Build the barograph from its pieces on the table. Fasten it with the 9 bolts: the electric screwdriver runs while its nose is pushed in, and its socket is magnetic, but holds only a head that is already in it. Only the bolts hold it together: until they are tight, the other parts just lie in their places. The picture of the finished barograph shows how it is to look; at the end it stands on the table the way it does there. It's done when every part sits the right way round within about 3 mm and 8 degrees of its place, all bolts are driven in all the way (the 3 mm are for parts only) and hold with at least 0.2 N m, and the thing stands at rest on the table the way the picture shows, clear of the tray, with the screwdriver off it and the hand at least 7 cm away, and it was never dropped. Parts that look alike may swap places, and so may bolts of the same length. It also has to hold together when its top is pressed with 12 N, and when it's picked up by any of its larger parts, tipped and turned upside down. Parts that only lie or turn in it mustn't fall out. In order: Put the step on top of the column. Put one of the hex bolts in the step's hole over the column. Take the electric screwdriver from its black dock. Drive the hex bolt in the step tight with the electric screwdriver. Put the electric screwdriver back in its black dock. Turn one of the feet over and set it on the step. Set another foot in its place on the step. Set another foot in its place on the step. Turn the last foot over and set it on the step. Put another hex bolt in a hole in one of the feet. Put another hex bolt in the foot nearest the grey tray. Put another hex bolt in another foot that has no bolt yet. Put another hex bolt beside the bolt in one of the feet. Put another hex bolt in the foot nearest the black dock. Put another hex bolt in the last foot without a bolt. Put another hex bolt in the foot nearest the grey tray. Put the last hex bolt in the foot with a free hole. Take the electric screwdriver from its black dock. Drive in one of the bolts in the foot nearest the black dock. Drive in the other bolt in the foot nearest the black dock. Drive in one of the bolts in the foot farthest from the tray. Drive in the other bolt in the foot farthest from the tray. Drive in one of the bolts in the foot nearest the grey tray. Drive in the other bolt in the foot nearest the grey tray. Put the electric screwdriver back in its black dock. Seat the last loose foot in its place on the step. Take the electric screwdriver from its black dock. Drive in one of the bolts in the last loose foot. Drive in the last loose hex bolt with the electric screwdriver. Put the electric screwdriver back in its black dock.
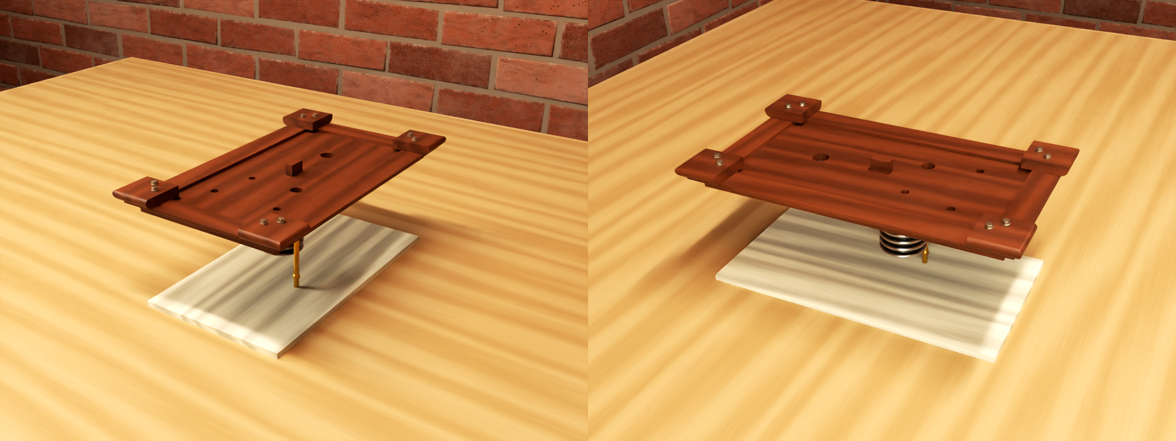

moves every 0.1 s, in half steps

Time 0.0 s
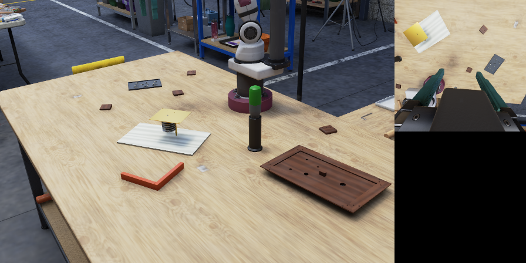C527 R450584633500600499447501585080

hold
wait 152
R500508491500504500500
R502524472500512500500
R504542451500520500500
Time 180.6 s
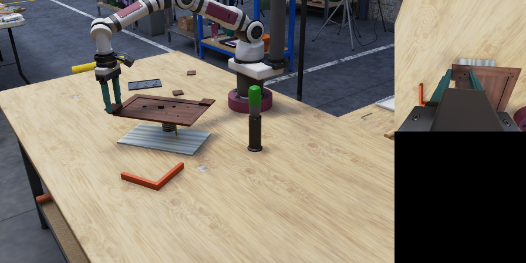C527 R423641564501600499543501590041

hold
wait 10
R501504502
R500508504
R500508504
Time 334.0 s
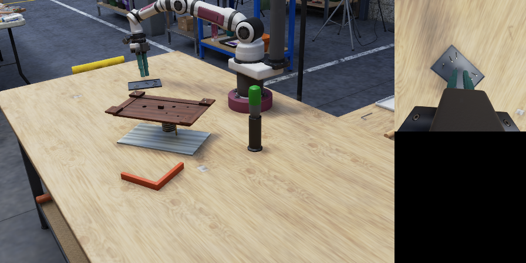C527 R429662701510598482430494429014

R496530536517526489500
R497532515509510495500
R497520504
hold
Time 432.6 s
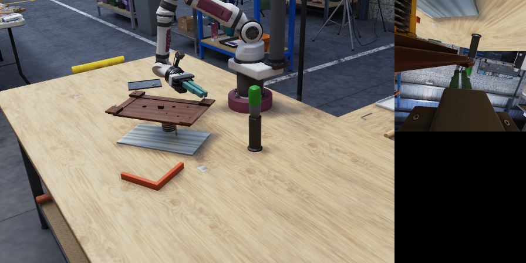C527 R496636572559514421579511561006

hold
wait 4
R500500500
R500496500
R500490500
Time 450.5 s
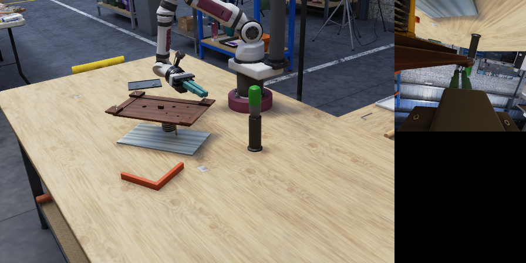C527 R496636572559514421579511561006

hold
hold
hold
hold
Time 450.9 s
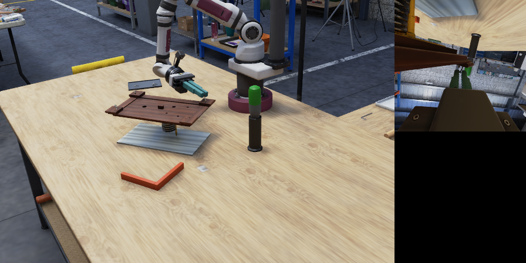C527 R496636572559513421579511561006

hold
hold
hold
hold
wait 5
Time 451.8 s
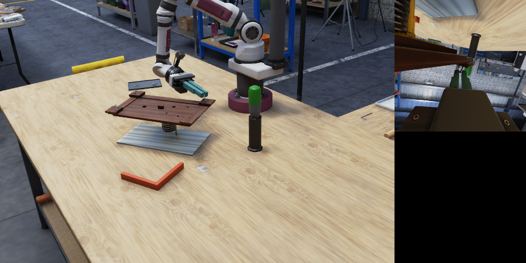C527 R496636572559513421579511561006

hold
R498500501
R498496501
R500490500
R503488501
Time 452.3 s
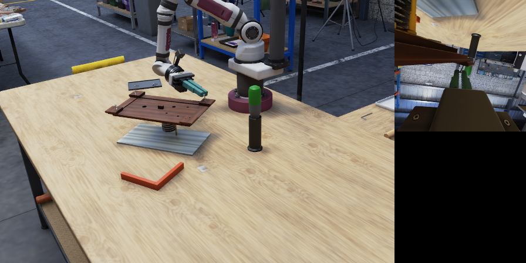C527 R496635572559514421579511561006

R504492503
R503496505
R503498505
hold
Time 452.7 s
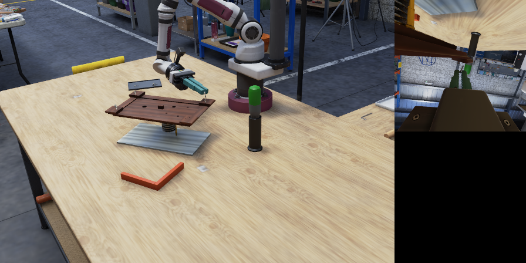C527 R496634572559514421579511561006

hold
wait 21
R499502498
R496502497
R496504497
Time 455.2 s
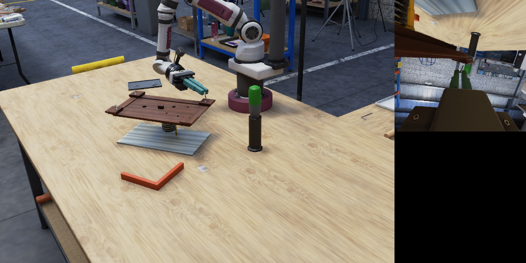C527 R496634572559514421579511561006

R498504496
R499504498
R497504499
R497504499
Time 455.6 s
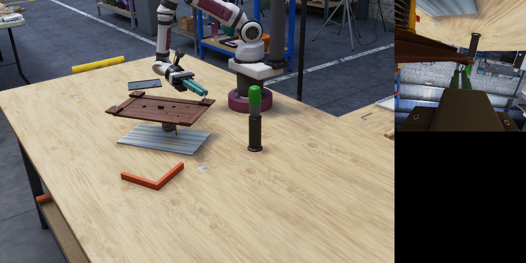C527 R496635572559514421579511561006

R500504500
R500506500
R499506498
R499504498
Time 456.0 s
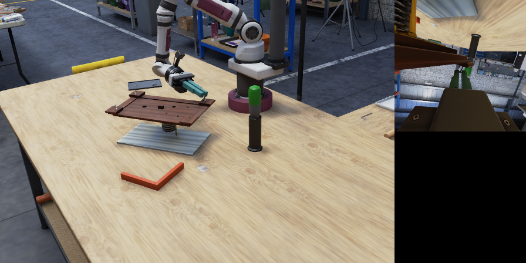C527 R496636572559514421579511561006

hold
hold
hold
hold
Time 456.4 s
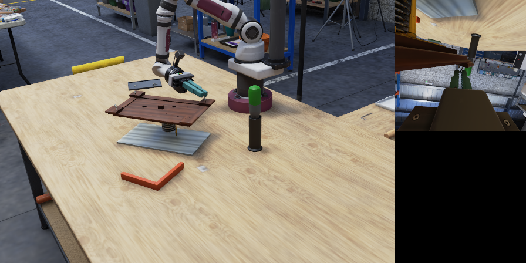C527 R496636572559514421579511561006

hold
hold
hold
hold
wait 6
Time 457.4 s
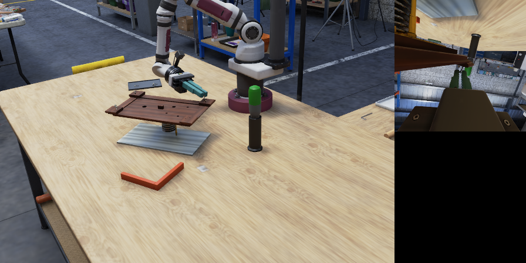C527 R496636572559514421579511561006

R499498498
R501496497
hold
R502498499
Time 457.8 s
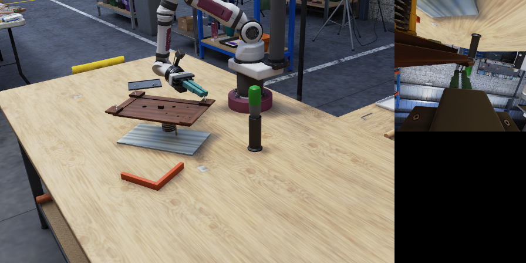C527 R496635571559514421579511561006

R502502499
R500504500
R500504500
R501504502
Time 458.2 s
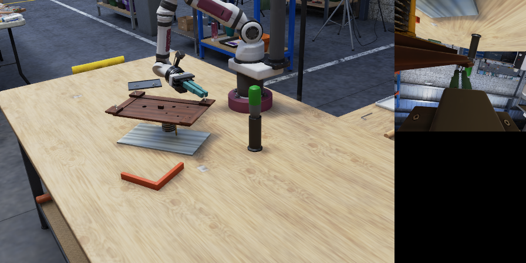C527 R496636571559514421579511561006

hold
R500504500
hold
hold
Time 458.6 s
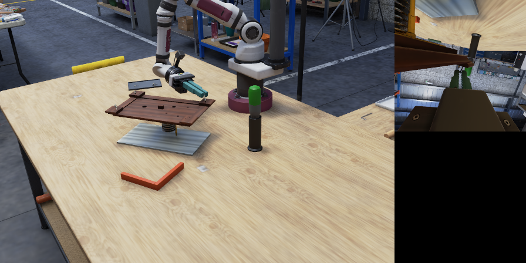C527 R496636571559513421579511561006

hold
hold
hold
hold
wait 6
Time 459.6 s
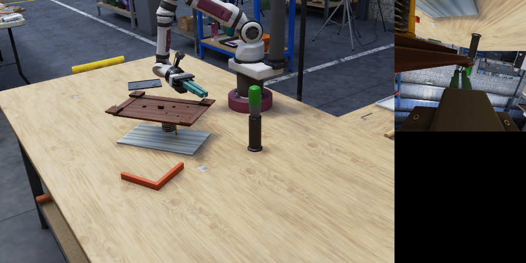C527 R496636571559513421579511561006

R500502500
R499498503
hold
R498498501
